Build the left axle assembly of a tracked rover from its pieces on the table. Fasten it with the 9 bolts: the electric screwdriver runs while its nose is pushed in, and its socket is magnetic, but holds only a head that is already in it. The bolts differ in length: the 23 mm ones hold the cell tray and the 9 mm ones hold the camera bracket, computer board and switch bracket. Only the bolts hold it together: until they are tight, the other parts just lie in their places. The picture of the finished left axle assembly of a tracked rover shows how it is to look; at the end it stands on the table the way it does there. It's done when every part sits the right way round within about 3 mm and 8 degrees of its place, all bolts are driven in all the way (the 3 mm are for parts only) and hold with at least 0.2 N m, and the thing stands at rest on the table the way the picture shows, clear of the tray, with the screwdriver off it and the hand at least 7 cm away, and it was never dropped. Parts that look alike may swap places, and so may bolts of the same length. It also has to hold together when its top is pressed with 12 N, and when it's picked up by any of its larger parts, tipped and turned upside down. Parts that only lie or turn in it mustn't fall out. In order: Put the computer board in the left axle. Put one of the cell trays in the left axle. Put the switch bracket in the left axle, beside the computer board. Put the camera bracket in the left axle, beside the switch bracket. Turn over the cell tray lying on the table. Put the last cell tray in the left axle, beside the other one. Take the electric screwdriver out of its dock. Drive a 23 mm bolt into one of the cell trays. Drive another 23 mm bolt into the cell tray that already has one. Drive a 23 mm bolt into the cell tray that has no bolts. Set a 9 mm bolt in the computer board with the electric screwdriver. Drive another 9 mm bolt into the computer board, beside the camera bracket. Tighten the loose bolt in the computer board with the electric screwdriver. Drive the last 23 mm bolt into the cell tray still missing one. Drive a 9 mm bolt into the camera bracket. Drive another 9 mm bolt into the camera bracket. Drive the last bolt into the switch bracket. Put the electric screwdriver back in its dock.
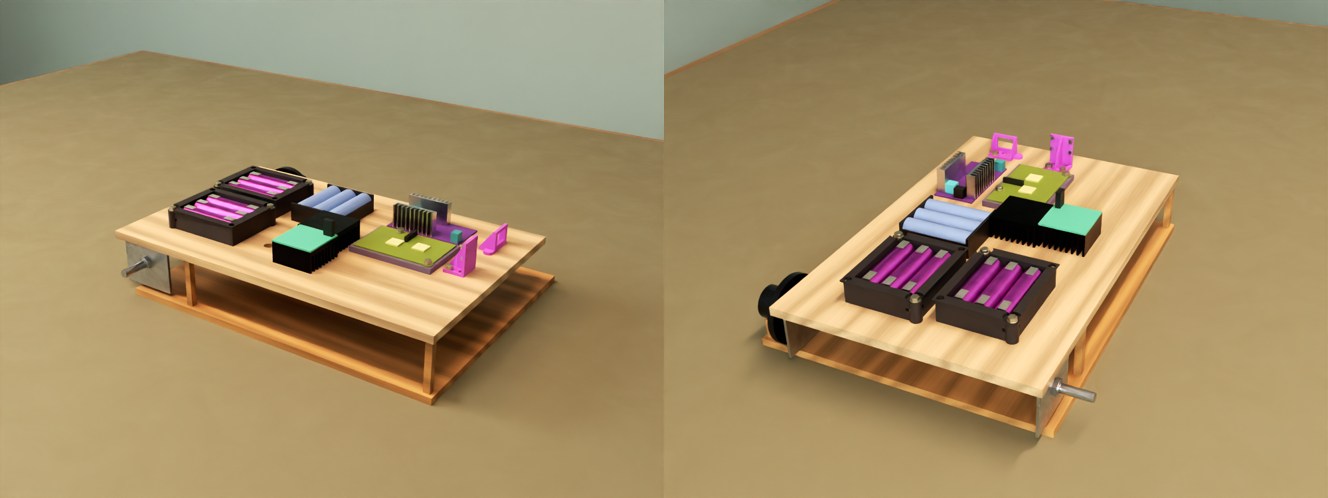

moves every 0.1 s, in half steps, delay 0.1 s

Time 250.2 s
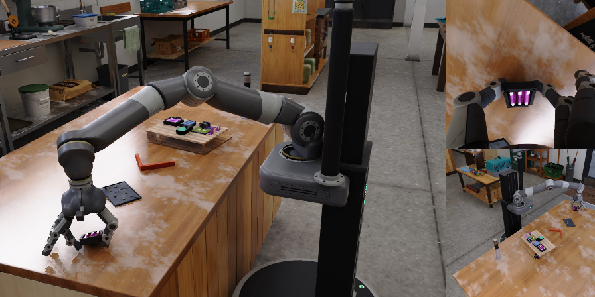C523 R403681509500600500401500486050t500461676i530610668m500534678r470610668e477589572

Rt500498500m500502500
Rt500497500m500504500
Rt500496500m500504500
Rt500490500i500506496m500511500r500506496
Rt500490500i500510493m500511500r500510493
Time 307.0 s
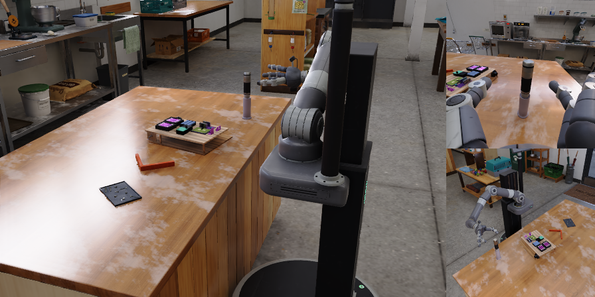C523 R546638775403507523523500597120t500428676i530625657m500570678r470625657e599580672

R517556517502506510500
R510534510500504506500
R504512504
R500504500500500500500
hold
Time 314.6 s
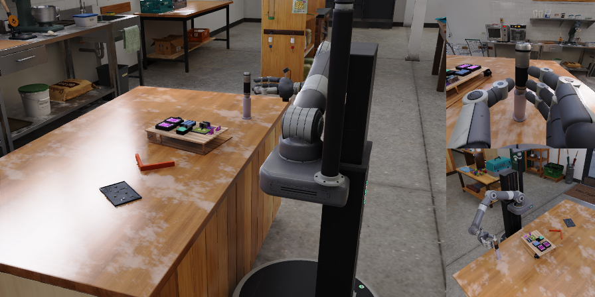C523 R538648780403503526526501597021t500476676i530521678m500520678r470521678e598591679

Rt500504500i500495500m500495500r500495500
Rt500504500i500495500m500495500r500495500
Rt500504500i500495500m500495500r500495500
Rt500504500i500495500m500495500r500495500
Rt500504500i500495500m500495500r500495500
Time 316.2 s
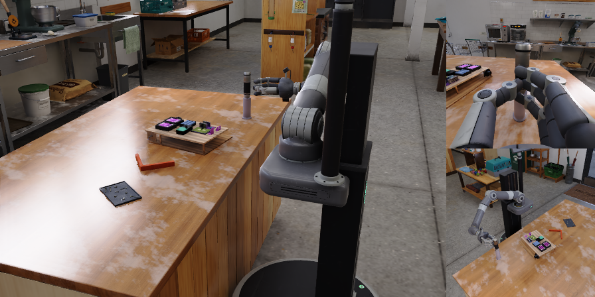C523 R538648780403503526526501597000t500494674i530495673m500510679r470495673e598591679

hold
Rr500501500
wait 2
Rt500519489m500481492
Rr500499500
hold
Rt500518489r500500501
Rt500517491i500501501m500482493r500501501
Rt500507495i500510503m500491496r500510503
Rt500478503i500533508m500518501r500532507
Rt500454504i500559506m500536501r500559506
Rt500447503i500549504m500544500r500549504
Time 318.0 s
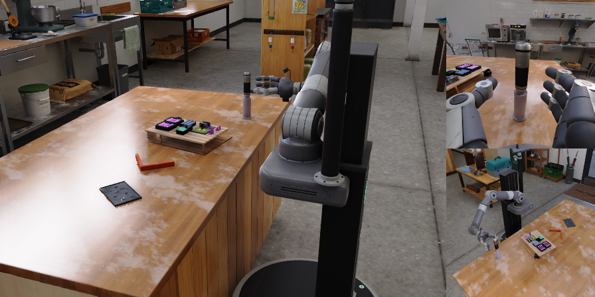C523 R538648780403503526526501597097t500439676i530559679m500559678r470559679e598591679

hold
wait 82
R496500500t500507500i500494500m500496500r500493500
R490502504500500502500i500490500r500490500
R480502509502500504500i500496500m500496500r500495500
R471502513504502506500t500502500i500495500m500495500r500495500
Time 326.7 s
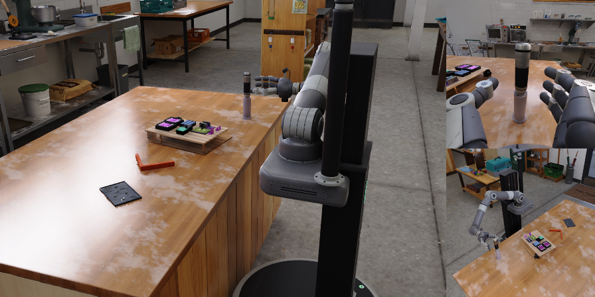C523 R537648780403502526526501597090t500443676i530554678m500557678r470554678e598591679

R467502514502502506500t500507500i500491500m500489500r500491500
R468502510502500504500t500508500i500488500m500488500r500488500
R472500507t500511500i500490500m500488500r500495500
R480498505t500505500m500495500r500495500
R488498503t500505500m500496500r500497500
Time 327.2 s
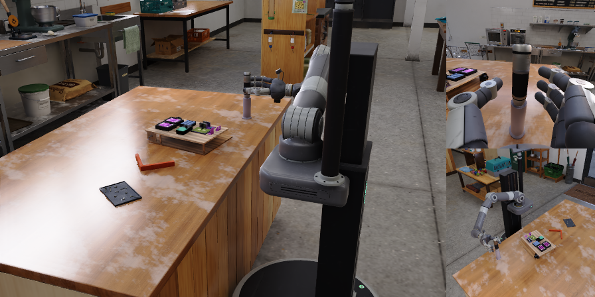C523 R528648783403498526526500597068t500452676i530542678m500543678r470544678e595595682

Rt500501500m500499500r500499500
R498500500t500508499i500495499m500495499r500496499
Rt500516497i500491498m500491498r500492498
Rt500518496i500491498m500490498r500490498
Rt500497501i500504501m500503501r500502501
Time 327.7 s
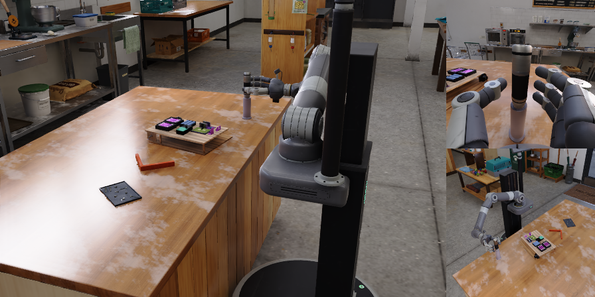C523 R527648784403498526526500597049t500463674i530535677m500536677r470537677e594595682

Rt500499502i500500501m500500501r500500501
Rt500501502i500497501m500497501r500497501
Rt500503501i500495500m500495500r500496500
Rt500504500i500495500m500495500r500496500
Rt500504500i500495500m500495500r500496500
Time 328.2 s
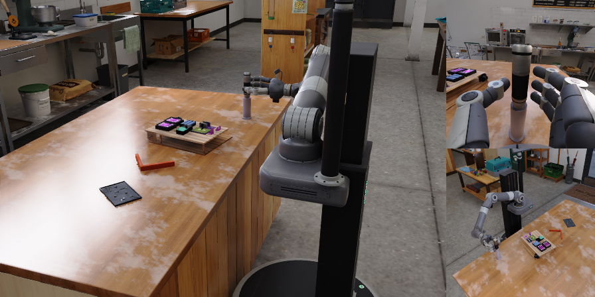C523 R527648784403498526526500597043t500466676i530532678m500532678r470533678e594595682

Rt500505500
Ri500495500m500495500r500496500
Rt500504500i500496500m500496500r500496500
Rt500504500i500496500m500496500r500496500
Rt500499500i500501500m500496500r500496500
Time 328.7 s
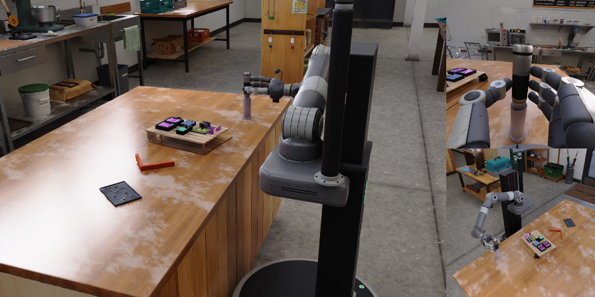C523 R527648784403498526526500597032t500471676i530526678m500526678r470528678e594595682

Rt500499500i500501500m500501500r500496501
Rm500501500r500496501
Rr500495500
Rt500510498i500495499m500494499r500496499
Rt500520493i500490497m500489497r500492496
Rt500528488i500485495m500485495r500487494
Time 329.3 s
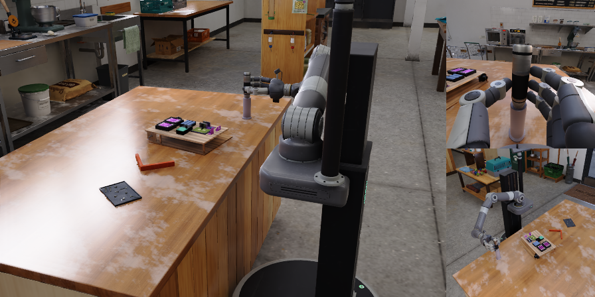C523 R528648784404498526526500597030t500471676i530525678m500525678r470524679e594595682

Rr500486495
Rt500526489i500486496m500485495r500485495
hold
hold
hold
hold
hold
hold
hold
hold
hold
hold
hold
hold
hold
hold
hold
hold
hold
Rt500526490
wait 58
Rt500525490
hold
hold
Rm500485495
hold
R502496498
R502488498
R502476498
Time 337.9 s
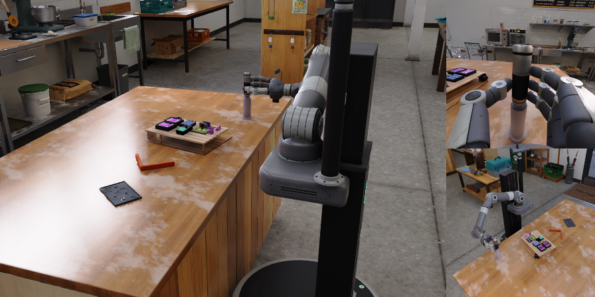C523 R527648784403498526526500597028t500473675i530524677m500524678r470524678e594595682

R500460498
R498444500r500485495
R498434500
R500426500
R498426498
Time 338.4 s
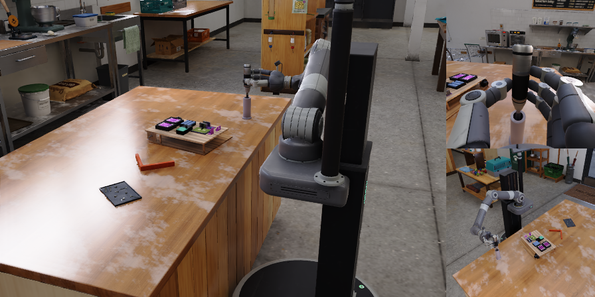C523 R528637784404498526526500596028t500473675i530524677m500524678r470524678e593587679

R496428494500498500500
R487436483500494498500
R472454463502486494500
R457472446504480492500
R445488431504474490500
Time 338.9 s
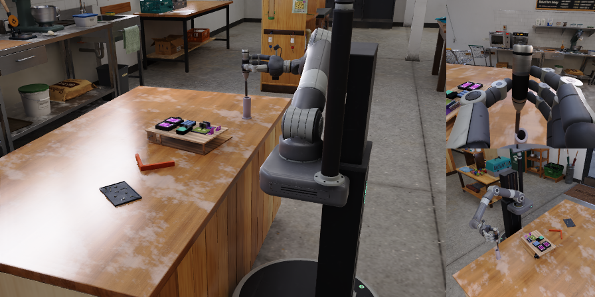C523 R524620779402501521521499598028t500473675i530524678m500524678r470523678e590577674

R438496421503470488500
R436498417505468488500
R436498417507468488500
R434498415508470490500
R434496413508470490500
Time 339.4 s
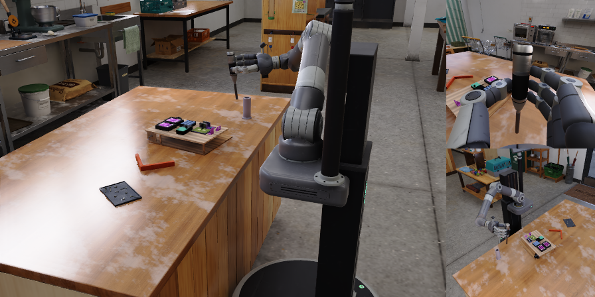C523 R508618758401512496495493600028t500473675i530524678m500524678r470523678e584569670

R440498413508470490500
R442498413508468490500
R444498411510468490500
R444500409512470489500
R446498409512470491500
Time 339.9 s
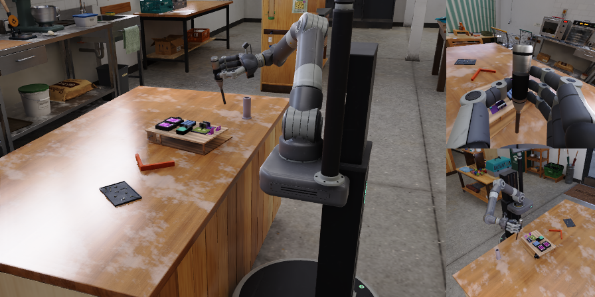C523 R491618734407522471467488594028t500473675i530524677m500524678r470523678e577562666

R445498407510470492500
R447502404510470492500
R449502400512470493500
R453502400512472495500
R455504402512472495500
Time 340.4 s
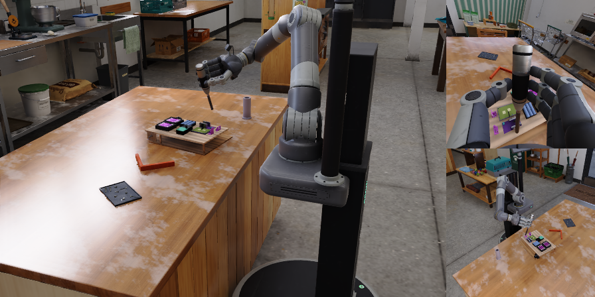C523 R476619707420533450442482580028t500473675i530524677m500524678r470523677e569554659

R453506404514470495500
R453508404514470495500
R457504400514470495500
R463502398514470497500
R465502398514470499500e479482473
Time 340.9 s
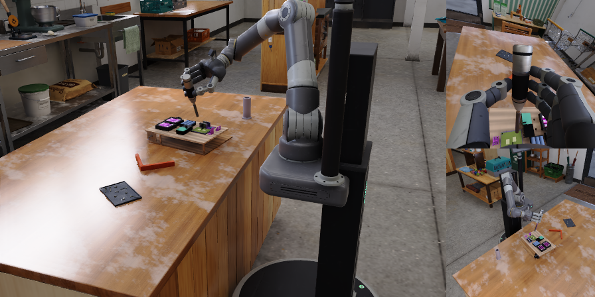C523 R464621679438544435422476558028t500473675i530524677m500524678r470523677e561549652

R467504397514472499500
R469504399514472499500
R469508401514470501500
R469514405514470503500
R470516407514470503500
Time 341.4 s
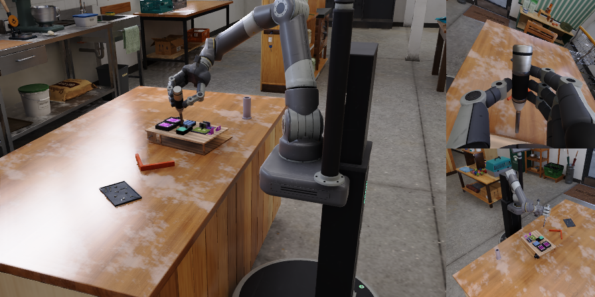C523 R455623650457553427410470531027t500473675i530524677m500524678r470523677e554544644

R470516407514472503500
R472520409514472505500
R474522413512472507500
R476526415512472507500
R476532417512474507500
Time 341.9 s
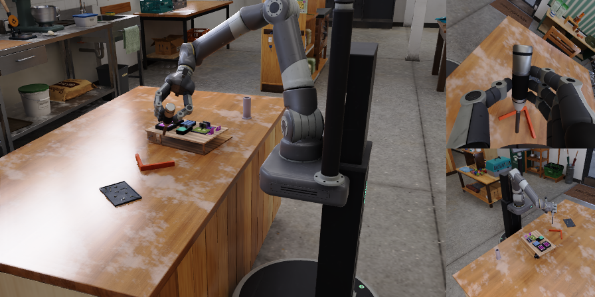C523 R447629625476562425407463500027t500473675i530524677m500524678r470523677e546543640

R478538421510474508500
R478542427510474510500
R477546433510476510500
R477552435508476510500
R475558437508476510500
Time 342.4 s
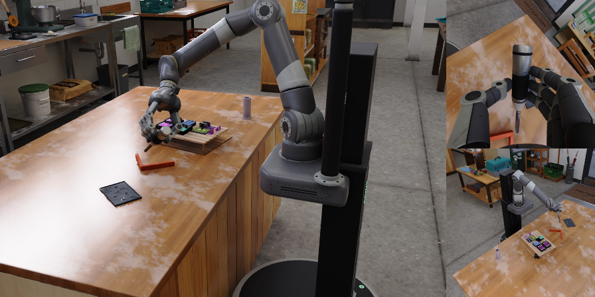C523 R441641603490568427413458473027t500473675i530524677m500524678r470523677e535547641

R475560439509478512500
R477560443507480512500
R480558453504482510500
R482548465504484508500
R491530478504490506500
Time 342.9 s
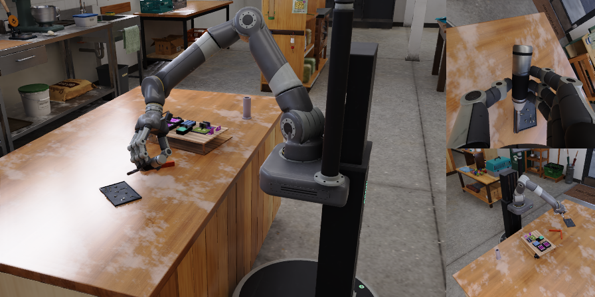C523 R435658587499572431426453453027t500473675i530524677m500524678r470523677e519556645

R498514490502496504500
R500504498
hold
R500498500
hold
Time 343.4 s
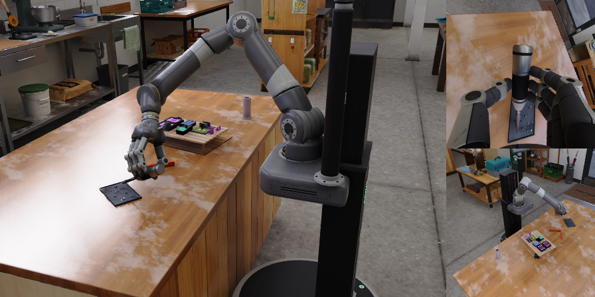C523 R433663583500573432429452448027t500473675i530524677m500524678r470523677e515559645

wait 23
Rr500485494
hold
hold
Rr500485495
hold
hold
hold
hold
hold
hold
hold
hold
hold
hold
Ri500486495
hold
R496498498
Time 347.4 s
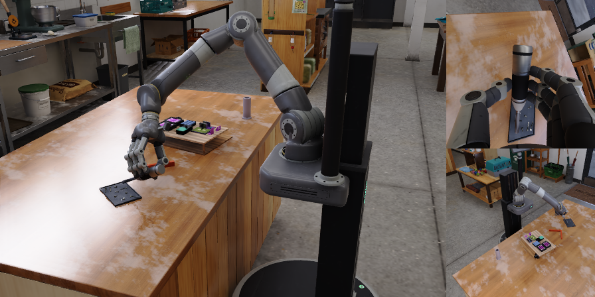C523 R433663583500573432429452448027t500473675i530524677m500523677r470523677e515559645

R490500492500498500500
R483502487
R479504485500496500500
R486508491
R494512496
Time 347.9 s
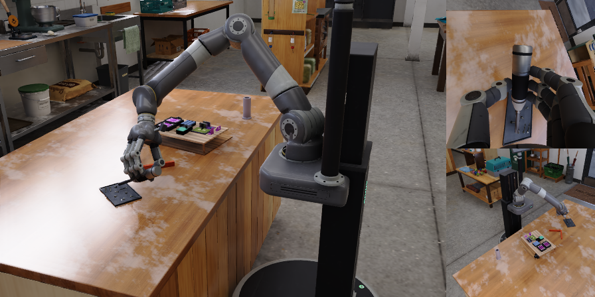C523 R430664581502573432430452447027t500473675i530524677m500523677r470523677e511561645

R498508502
R498502504
R496498504
R496498504
R494498506
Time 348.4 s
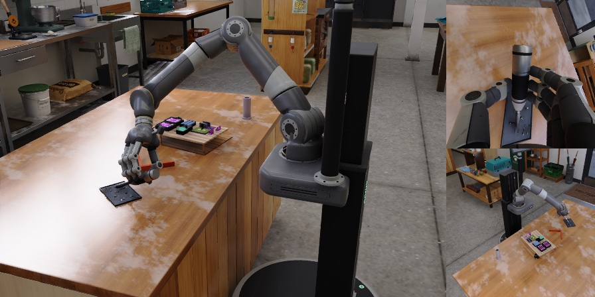C523 R429666581502573432430452447027t500473675i530524677m500523677r470523677e510563645

R492498508
R490498508
R490500506
R490498506
R492498506
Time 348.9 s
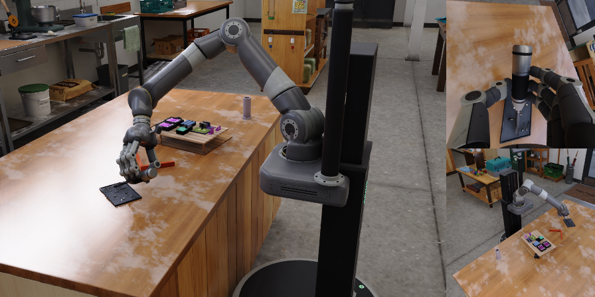C523 R426666583502573432430452447027t500473675i530524677m500523677r470523677e508564646

R498498510500496498500
R505498518500488498500
R507498526500478500500
R510500534500468500500
R510500540500464500500
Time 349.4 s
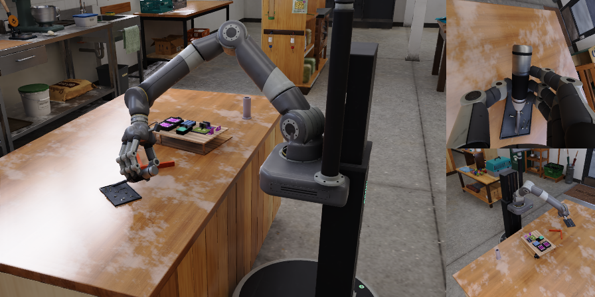C523 R427666586509573432435452440027t500473675i530524677m500523677r470523677e506567647

R510498540500462500500
R510498540500462500500
R506500542500462500500
R502500542500462498500
R500500542500462498500
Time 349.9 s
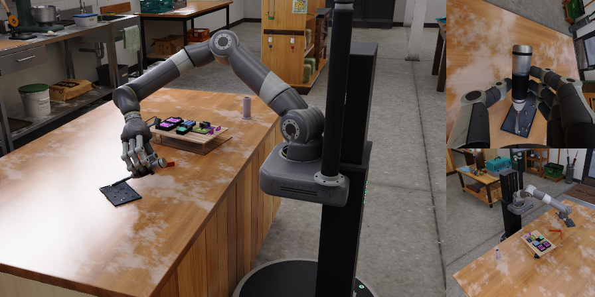C523 R430666598531573439460452422027t500473675i530524677m500523677r470523677e499576649

R496500540500462500500
R492498540502462500500
R488498537502464498500i500487496
R485498531500466498500
R485500517500478500500
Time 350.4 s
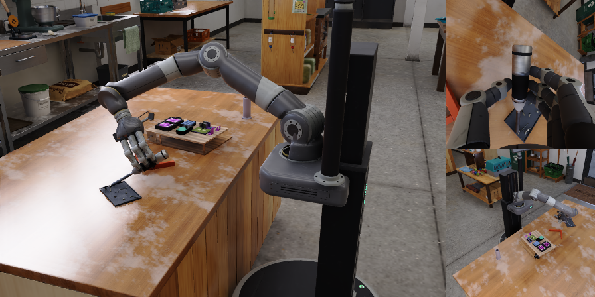C523 R429666609550573453489452413027t500473675i530524677m500523677r470523677e489586644

R486498501502490500500
R486498493
R481498489
R483500489
R488500491
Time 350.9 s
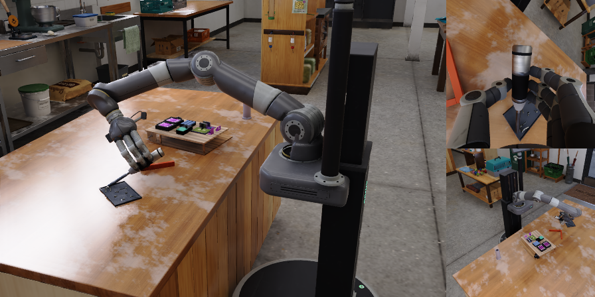C523 R425666610555573459498452412027t500473675i530524677m500523677r470523677e483591639

R492498494
R494498496
R500504500498500506500
R506514500497500512500
R508510502496502510500
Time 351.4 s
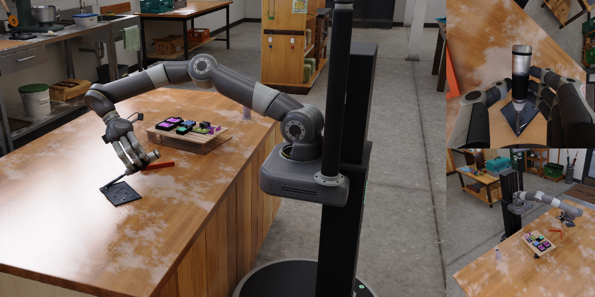C523 R423667608554574459499452413027t500473675i530524677m500523677r470523677e482593638

hold
R500498500500500502500
hold
hold
hold
